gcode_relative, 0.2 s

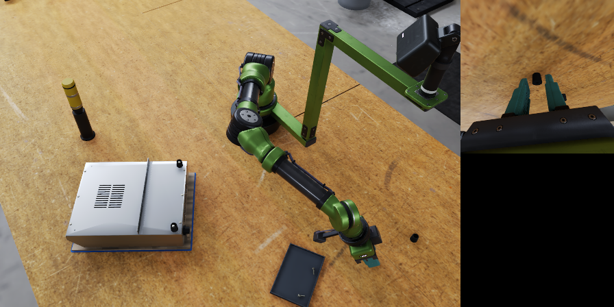R 69 584 34, -41 26 -87, -53 -85 0, 30. Camera 634 804 997, -36 -55 -75, -83 56 -1

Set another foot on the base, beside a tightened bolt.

G91 G1 X-0.8 Y0.6 Z-4.5
